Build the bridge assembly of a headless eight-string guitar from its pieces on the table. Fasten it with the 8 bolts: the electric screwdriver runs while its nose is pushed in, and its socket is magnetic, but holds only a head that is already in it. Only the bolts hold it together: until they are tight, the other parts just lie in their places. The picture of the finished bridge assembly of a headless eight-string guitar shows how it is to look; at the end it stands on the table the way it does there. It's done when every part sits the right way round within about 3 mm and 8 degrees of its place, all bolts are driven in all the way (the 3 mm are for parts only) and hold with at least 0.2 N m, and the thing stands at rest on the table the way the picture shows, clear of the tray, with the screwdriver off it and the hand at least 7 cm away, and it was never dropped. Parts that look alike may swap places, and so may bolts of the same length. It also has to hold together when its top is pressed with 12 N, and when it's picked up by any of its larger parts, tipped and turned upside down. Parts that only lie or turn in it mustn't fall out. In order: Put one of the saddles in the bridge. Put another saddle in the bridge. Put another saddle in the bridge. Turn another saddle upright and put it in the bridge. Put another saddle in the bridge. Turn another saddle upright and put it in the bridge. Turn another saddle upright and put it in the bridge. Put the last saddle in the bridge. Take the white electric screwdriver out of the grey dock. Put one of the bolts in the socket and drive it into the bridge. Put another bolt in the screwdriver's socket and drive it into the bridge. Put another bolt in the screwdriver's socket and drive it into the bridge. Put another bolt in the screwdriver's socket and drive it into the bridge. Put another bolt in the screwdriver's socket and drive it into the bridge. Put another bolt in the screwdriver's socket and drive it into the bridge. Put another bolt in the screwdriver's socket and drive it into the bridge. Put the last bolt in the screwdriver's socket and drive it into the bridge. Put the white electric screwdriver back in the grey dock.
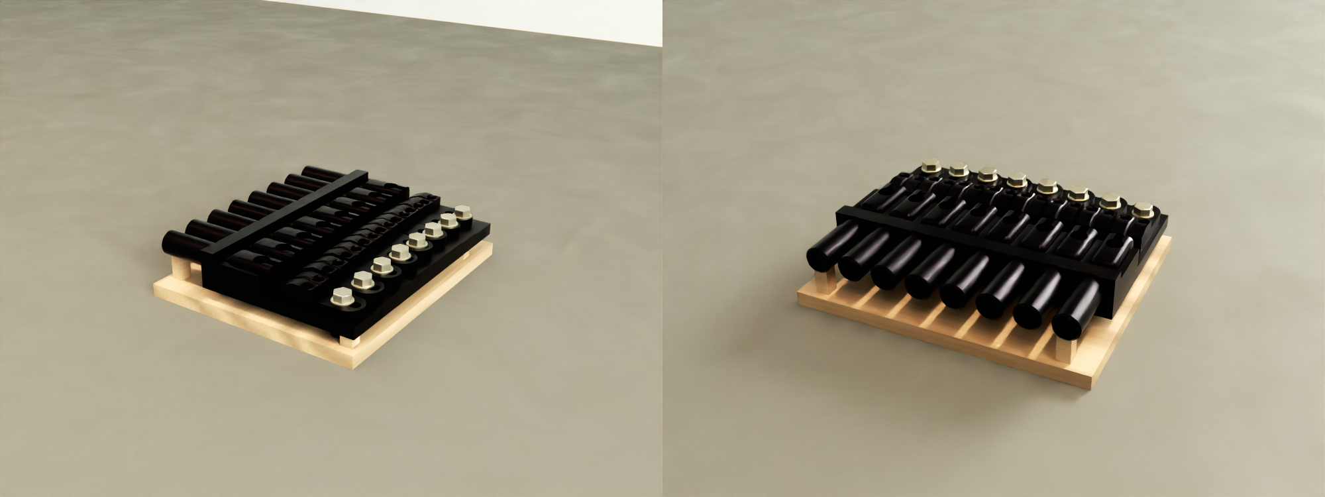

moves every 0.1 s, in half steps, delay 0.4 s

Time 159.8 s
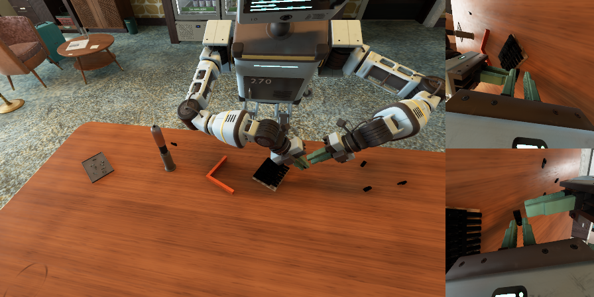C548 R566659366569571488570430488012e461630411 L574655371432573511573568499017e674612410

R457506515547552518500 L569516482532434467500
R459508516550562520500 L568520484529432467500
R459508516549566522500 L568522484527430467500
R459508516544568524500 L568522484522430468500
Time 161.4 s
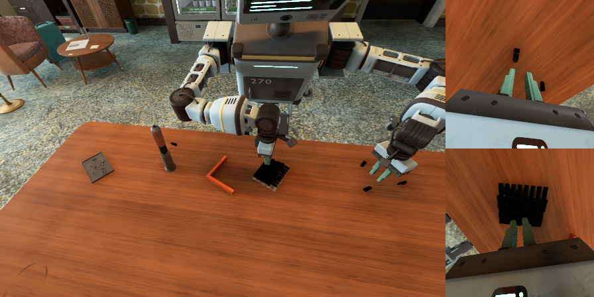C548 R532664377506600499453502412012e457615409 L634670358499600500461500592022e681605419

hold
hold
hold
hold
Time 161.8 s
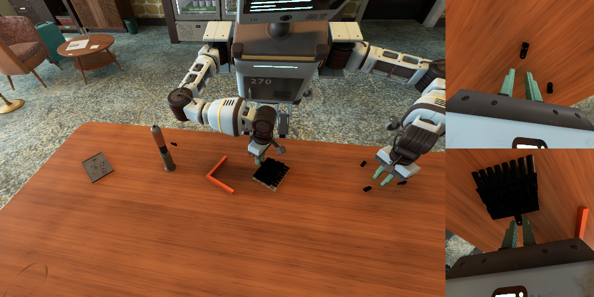C548 R525668380500600501439501421012e455617410 L635674358500600500460500592022e681606419

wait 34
R498496504
R492488507
R483480512
R475474519
R478482518
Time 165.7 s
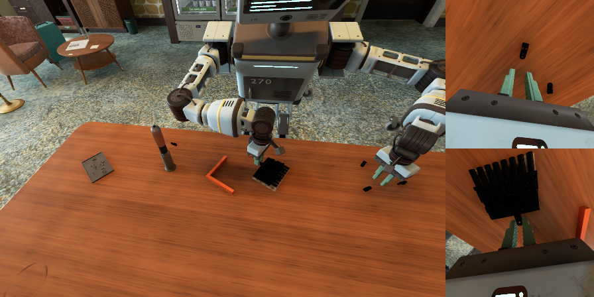C548 R525668380500600501439501421012e454617410 L635674358500600499460500592022e681606419

R485500513
R495510506
hold
hold
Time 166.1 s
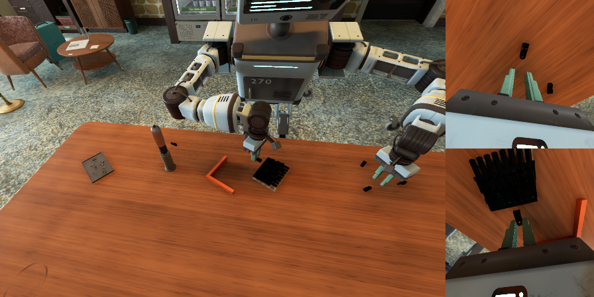C548 R521664384500600501439500421012e450615412 L635674358499600499460500592022e681606419

R500500500
hold
hold
hold
hold
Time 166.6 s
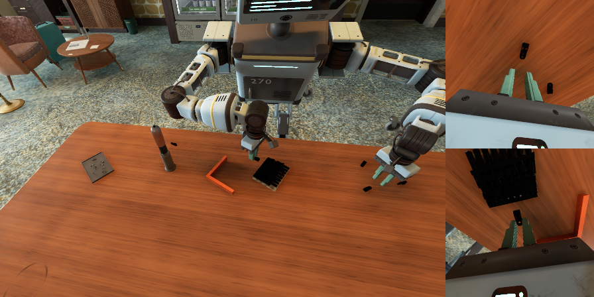C548 R520665384500600501439501421012e449615413 L635674358500600499460500592022e681606419

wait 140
R508504497 L493504497
R516508494 L481510493
R524512492 L473516487500498500500
R529512492 L471520486
R531514491 L477520489
R531516491498500499500 L484516492
R526516493 L493512497
R521514494 L496510498
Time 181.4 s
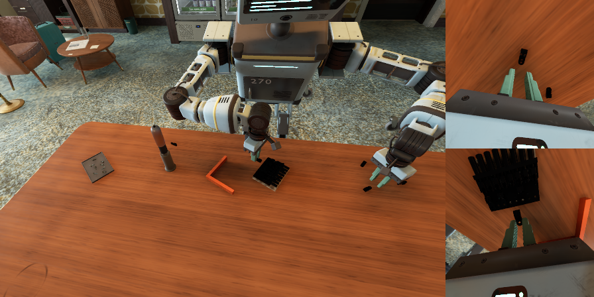C548 R523667383500600501439501421012e452616411 L632675356500600500460500591022e679607416

R511512496
R505512498 L500502500
R500510500
R500508500
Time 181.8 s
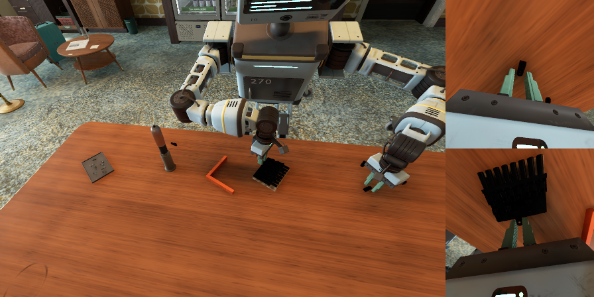C548 R530670381500600500439500421012e458618409 L628679354500600500459500591022e677609413

R500506500
R502506501
R500506500
R500506500
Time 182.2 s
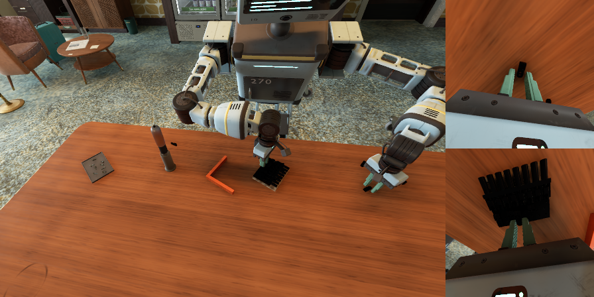C548 R531673381500600500439500421012e459620409 L628680354500600499459500591022e677609413

hold
R500502500
hold
hold
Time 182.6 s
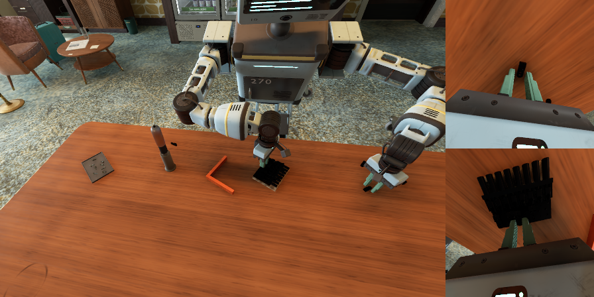C548 R531674381500600500439500421012e459620409 L628680354500600499459500591022e677609413

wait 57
R500500500500500500504 L500500500500500500496
hold
L500500500500500500496
hold
L500500500500500500496
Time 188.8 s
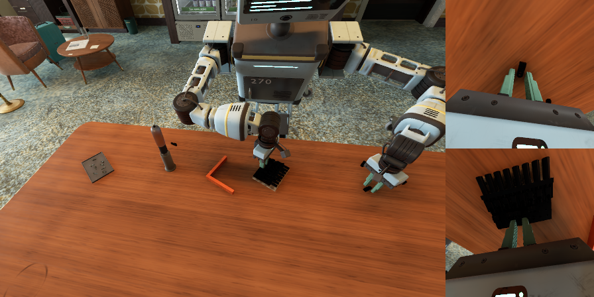C548 R531675381500600500439500421012e459620409 L628680354500600499459500591022e677609413

hold
L500500500500500500497
hold
R500494500 L500496500500500500497
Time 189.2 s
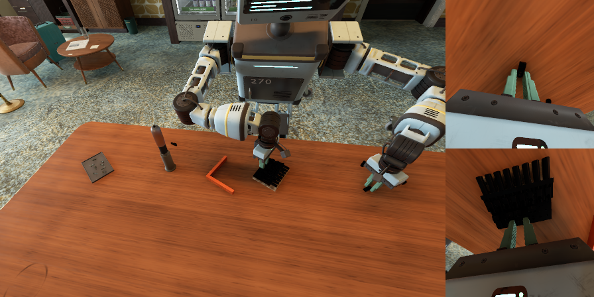C548 R531675381500600500439500421016e459620409 L628680354500600499459500591013e677609413

R500482500 L500488500
R489468504500500500504 L495470502500498500500
R465456512e465470508 L485450504500494500500
R440454522 L464440505500484500500
R416466531500498500500 L435446511500468500500
R402484537 L413460515502454501500e467486462
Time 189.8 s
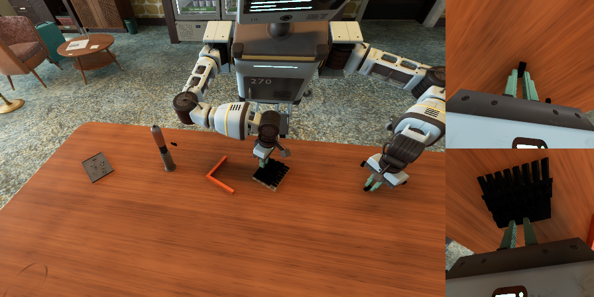C548 R531672381500600500439500421016e458619409 L628678354499600499459500591012e677608413

R399496540502496501500 L404476520502444501500
R400500541 L404488520500438500500
R399502538500496500500 L403498517500436500500
R399502540500496500500 L402502515502436501500
